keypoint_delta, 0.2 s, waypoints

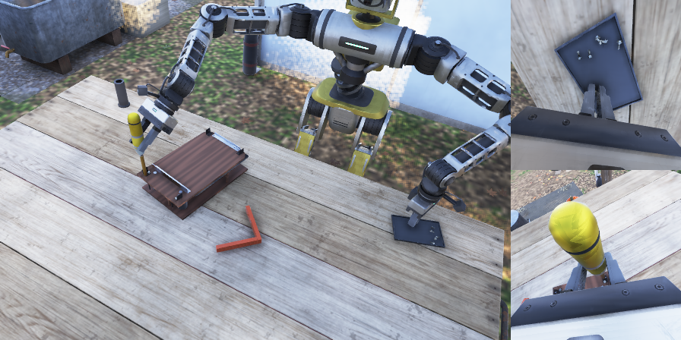R -294 717 822, -56 63 -53, -69 0 72, 33. L 542 902 725, 0 100 0, -75 0 -66, 6. Base. Camera 921, 4 70 71, 100 -6 0

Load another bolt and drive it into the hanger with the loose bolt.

R499504500495501507508501493 L496500494503501503497501497 B500500500
